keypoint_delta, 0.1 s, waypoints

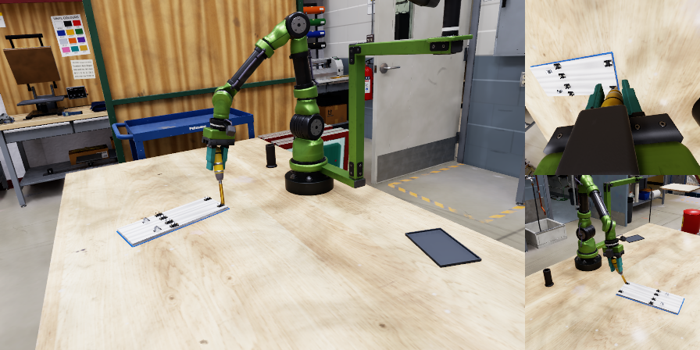R -181 350 1117, -21 97 -8, 75 22 62, 34. Camera 473, -3 33 94, 100 8 0

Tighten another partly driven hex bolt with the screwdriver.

R499493501526508523475494481
